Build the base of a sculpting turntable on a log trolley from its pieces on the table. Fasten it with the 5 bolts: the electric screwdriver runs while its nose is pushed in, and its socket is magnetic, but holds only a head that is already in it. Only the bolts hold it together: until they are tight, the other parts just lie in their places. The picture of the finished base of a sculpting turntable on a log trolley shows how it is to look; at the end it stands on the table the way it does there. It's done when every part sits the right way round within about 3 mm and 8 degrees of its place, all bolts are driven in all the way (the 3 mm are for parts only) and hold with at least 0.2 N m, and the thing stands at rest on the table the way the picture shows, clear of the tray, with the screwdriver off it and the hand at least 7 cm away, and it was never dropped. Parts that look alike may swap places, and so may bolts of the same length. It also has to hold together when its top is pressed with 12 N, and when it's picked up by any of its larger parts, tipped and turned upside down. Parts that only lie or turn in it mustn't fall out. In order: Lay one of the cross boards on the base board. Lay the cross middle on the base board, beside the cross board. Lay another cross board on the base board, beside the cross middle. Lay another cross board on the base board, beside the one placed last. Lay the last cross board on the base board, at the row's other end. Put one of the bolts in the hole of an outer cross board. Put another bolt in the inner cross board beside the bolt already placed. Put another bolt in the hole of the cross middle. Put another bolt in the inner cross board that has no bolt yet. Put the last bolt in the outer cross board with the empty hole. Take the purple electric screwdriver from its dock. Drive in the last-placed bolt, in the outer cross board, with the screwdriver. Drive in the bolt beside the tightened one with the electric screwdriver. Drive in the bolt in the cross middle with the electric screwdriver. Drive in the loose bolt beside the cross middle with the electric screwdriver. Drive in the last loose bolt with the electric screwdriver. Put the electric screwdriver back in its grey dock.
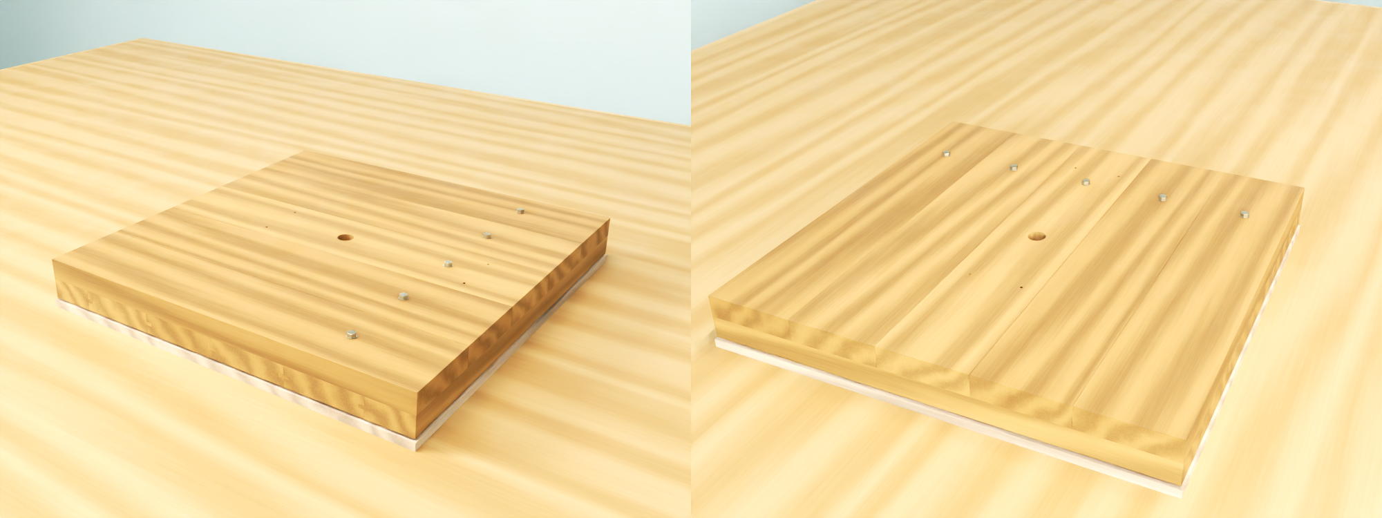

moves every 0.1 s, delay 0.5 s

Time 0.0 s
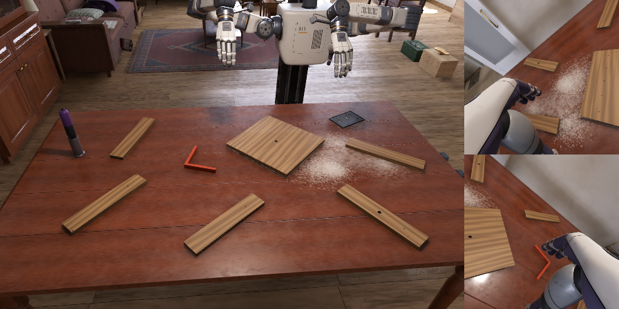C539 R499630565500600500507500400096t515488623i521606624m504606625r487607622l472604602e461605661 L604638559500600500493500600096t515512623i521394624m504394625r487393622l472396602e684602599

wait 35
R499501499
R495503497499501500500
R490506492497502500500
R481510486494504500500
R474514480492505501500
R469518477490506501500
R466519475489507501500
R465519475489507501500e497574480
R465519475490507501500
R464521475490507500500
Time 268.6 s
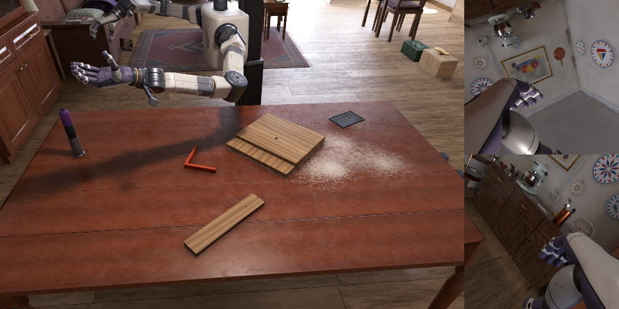C539 R329649684469593478424462447066t515507625i521587626m504587626r487587621l472590609e397635780 L399595469473417452589460519084t515503624i521404625m504404626r487403622l472403606e500648538

hold
L507502492504499503500
L516505482510497508500
L524508473515496512500e508495499
L526510471516497513500
L528511472516497513500
L527512474516497513500
L528513474515496513500
L527514474515496514500
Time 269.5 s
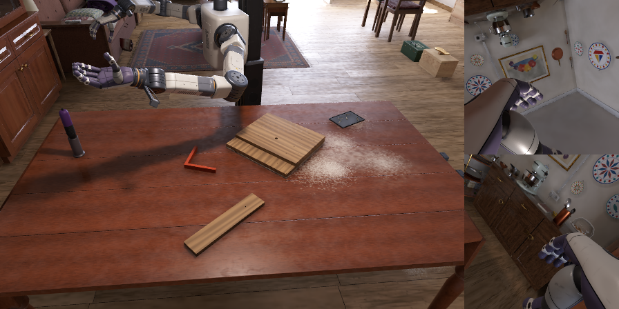C539 R328649684469593478424462447066t515507625i521587626m504587626r487587621l472590609e397635780 L402595466477418447591463519084t515503624i521404625m504404626r487403622l472403606e501647538

L528514474515496514500
L528516476515496514500
L530516478514495514500
L530518478514495515500
L529519479513495515500
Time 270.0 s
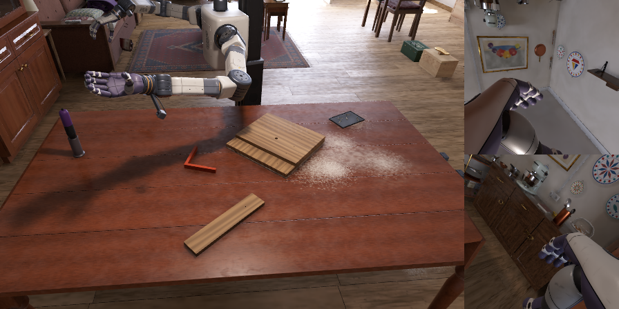C539 R328649684469593478424462447066t515507625i521587626m504587626r487587621l472590609e397636780 L415601452497433426596478516084t515503624i521404625m504404626r487403622l472403606e505646538

L528519480513495515500
L528519482513494515500
L528519484512494515500
L528519485512494515500
L528519485512494516500
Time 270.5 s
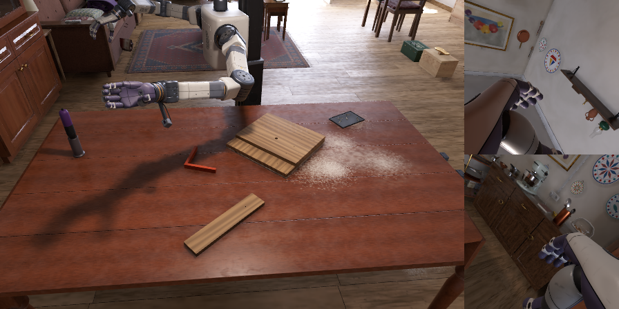C539 R328649684469593478424462447066t515507625i521587626m504587626r487587621l472590609e397636780 L430610439517454413598497520084t515503624i521404625m504404626r487403622l472403606e507647538

L528519486512493516500
L527520488511493516500
L526521489510493516500
L527521490510493516500
L527522491511493516500
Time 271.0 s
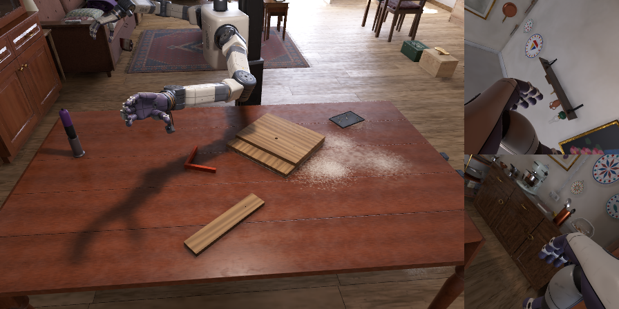C539 R328649684469593478424462447066t515507625i521587626m504587626r487587621l472590609e397636780 L445620430533480408594517530084t515503624i521404625m504404626r487403622l472403606e509647538

L527521492510492516500
L527522493510492516500
L526523494509492516500
L526524495509491516500
L526524496509491516500
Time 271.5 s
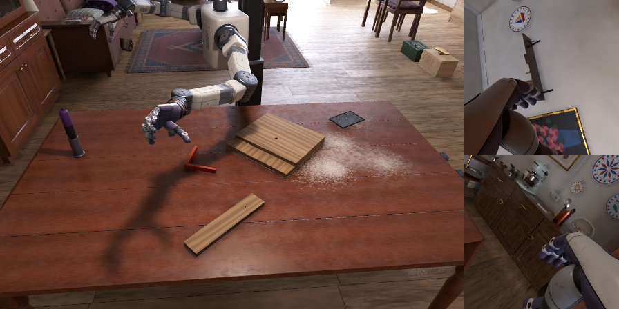C539 R328649684469593478424462447066t515507625i521587626m504587626r487587621l472590609e397636780 L458631424545508411583534545084t515503624i521404625m504404626r487403622l472403606e511648539

L524523497509491516500
L524522499508490515500
L524523500508490515500e503499501
L523524500508490516500
L523524501507489516500
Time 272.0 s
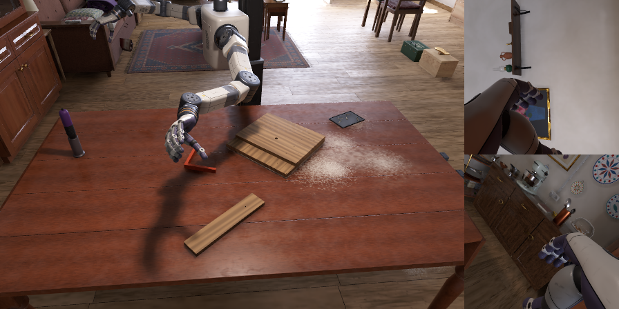C539 R328649684469593478424462447066t515507625i521587626m504587626r487587621l472590609e397636780 L472643421551535421564545562084t515503624i521404625m504404626r487403622l472403606e513648539

L522525502507489515500
L521523503507489515500
L521522504507489515500
L521521505507488515500
L521521507507488515500e506499501
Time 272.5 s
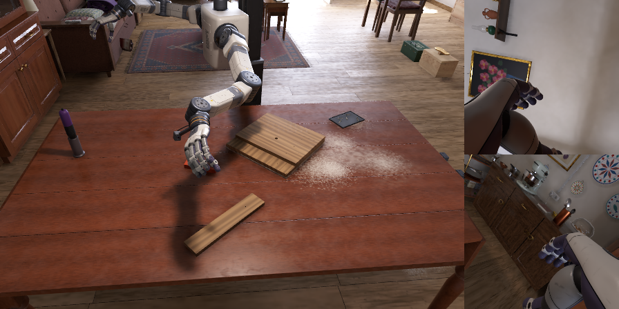C539 R328649684469593478424462447066t515507625i521587626m504587626r487587621l472590609e397635780 L484655421550559436541549577084t515503624i521404625m504404626r487403622l472403606e514648539

L519521508506488514500
L518521509506487514500
L517522509506487514500
L517521509506487514500
L517521509506487513500
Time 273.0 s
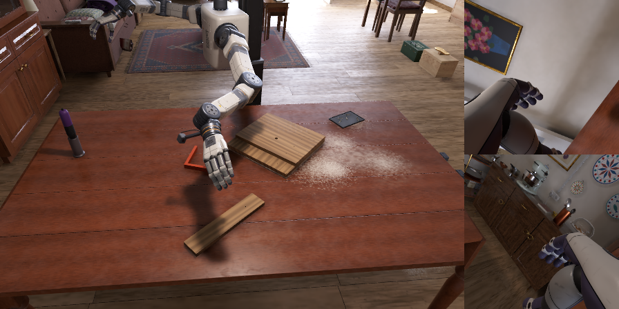C539 R328649684469593478424462447066t515507625i521587626m504587626r487587621l472590609e397635780 L494667423542577453512547588084t515503624i521404625m504404626r487403622l472403606e515650540

L516521510506487513500
L515522511506486513500
L514521512506485513500
L514522512506485513500
L513522513506485513500
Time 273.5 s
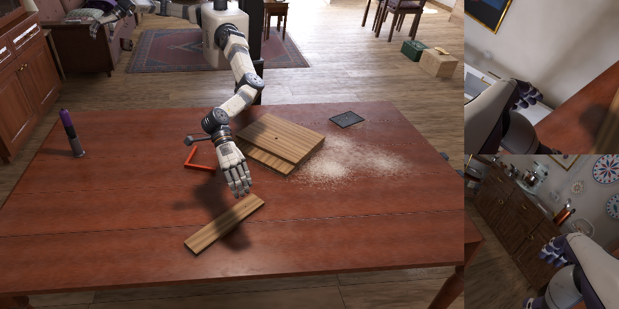C539 R328649684469593478424462447066t515507625i521587626m504587626r487587621l472590609e397635780 L502678427530590469483537591084t515503624i521404625m504404626r487403622l472403606e518651540

L513522513505485513500
L512522514505485512500
L510522512505487510500
L506523510504489508500
L504520507503493505500
